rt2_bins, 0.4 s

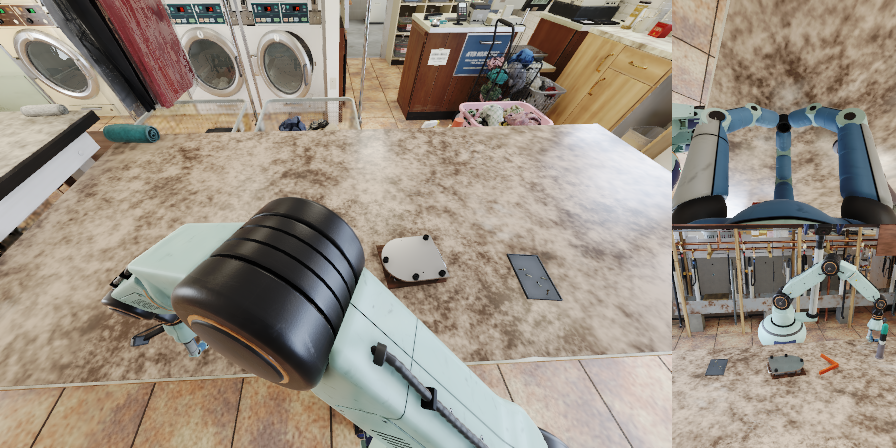R 210 514 32, -1 -1 -100, 100 -1 -1, 13, tips 0 -15 132, 13 7 132, -12 6 132. Base. Camera 57 207 639, 62 -3 -78, -4 -100 0

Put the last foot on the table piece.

0 147 85 152 128 128 123 255 128 128 128 128 128 128 128 128 128 128 128 128
